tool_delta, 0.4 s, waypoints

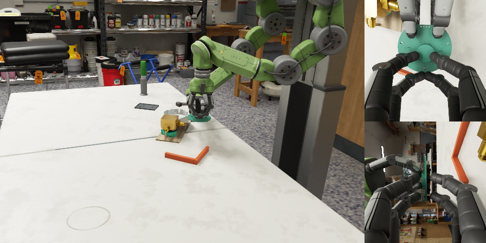R 79 470 1290, 3 0 -100, 0 100 0, 16, tips 18 -15 147, 18 16 146, -18 16 146, -18 -16 146. L 83 450 1228, -1 100 -1, 100 1 2, 16, tips 18 14 147, 18 -18 147, -18 -6 143, -18 5 143. Base. Camera 1355, 1 37 93, 100 -3 0

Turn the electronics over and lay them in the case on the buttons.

R508497495498500497500t500500500i500500500m500500500r500500500 L431518502500499458485t500484493i500526488m500512494r500488494 B500500500
